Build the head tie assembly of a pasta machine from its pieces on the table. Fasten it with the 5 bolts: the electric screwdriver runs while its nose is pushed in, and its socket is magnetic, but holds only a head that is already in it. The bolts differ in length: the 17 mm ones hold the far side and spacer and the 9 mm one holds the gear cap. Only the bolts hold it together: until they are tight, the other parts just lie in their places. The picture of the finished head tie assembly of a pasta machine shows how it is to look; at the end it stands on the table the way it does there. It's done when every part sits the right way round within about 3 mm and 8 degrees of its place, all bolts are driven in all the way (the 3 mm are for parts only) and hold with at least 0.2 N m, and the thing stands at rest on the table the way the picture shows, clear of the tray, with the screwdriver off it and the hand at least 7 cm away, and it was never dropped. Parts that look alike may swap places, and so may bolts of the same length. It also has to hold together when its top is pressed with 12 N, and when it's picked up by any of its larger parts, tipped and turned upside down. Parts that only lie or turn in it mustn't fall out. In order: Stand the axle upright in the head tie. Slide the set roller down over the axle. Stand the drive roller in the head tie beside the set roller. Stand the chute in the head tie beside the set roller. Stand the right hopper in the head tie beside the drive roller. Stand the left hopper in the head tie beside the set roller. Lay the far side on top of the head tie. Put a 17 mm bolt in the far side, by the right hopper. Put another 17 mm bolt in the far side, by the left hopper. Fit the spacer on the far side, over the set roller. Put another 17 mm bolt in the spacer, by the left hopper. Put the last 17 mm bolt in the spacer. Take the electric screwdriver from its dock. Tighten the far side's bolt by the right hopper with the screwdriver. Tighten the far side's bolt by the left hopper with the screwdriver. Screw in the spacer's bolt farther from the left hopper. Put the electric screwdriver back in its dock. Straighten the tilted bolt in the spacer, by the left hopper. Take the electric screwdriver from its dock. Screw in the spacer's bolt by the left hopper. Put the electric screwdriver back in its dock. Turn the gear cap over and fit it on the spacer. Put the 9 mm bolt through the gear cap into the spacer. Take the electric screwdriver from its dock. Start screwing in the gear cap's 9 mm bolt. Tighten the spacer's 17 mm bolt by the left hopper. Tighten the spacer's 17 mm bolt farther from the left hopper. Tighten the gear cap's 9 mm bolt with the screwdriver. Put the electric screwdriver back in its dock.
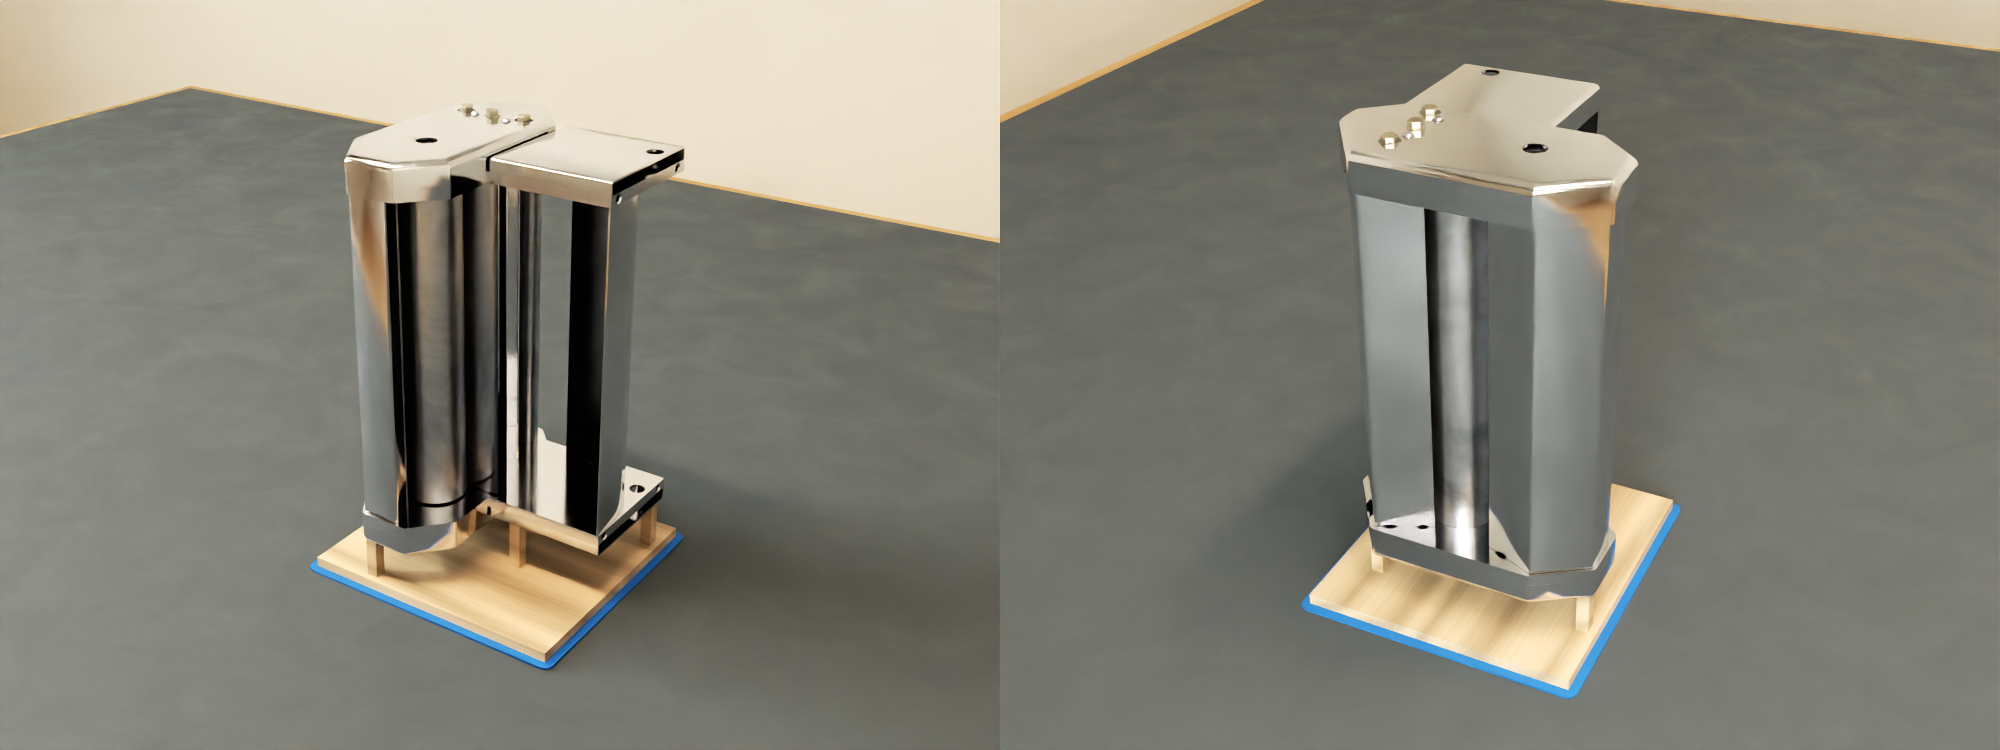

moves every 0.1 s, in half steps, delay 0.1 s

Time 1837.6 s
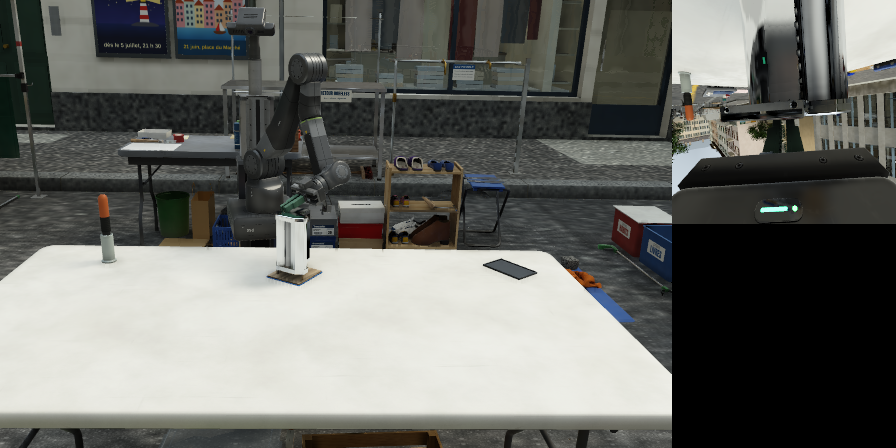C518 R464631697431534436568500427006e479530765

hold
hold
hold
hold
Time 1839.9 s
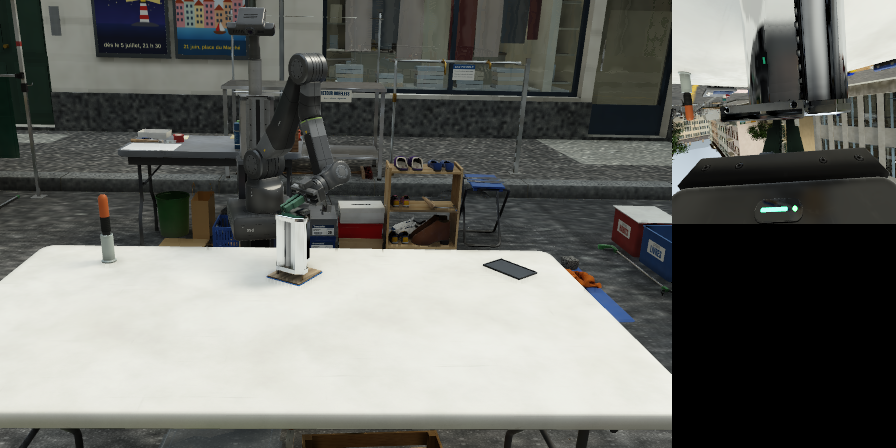C518 R464631697431534436568500427006e479530765

hold
hold
hold
hold
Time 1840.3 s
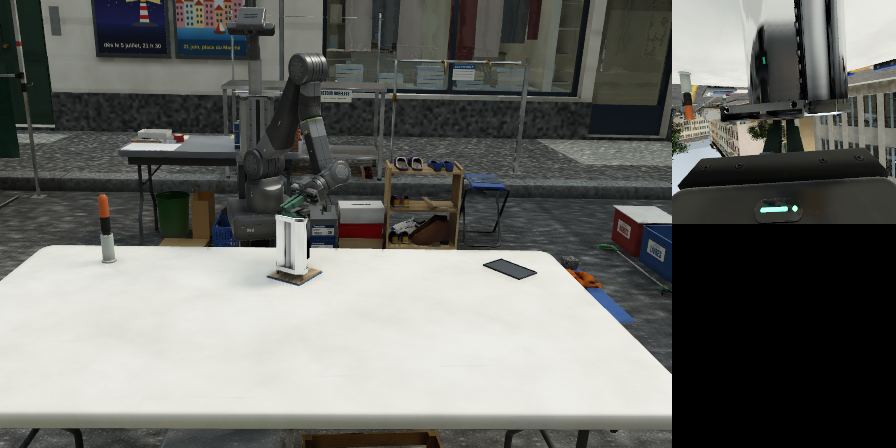C518 R464631697431534436568500427006e479530765

hold
hold
hold
hold
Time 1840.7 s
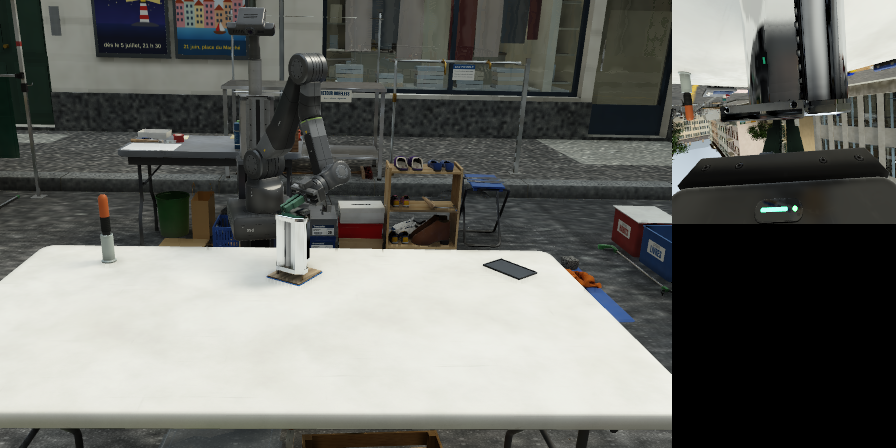C518 R464631697431534436568500427006e479530765

hold
hold
hold
hold
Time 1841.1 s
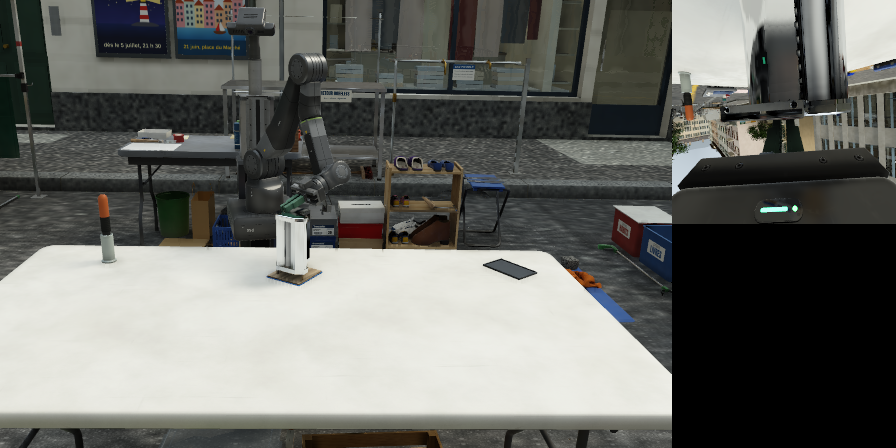C518 R464631697431534436568500427006e479530765

hold
hold
hold
hold
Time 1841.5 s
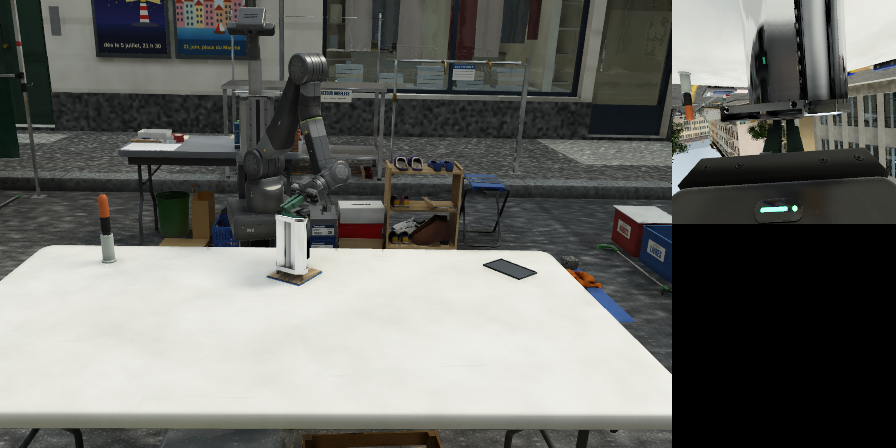C518 R464631697431534436568500427006e479530765

hold
hold
R498500500
hold
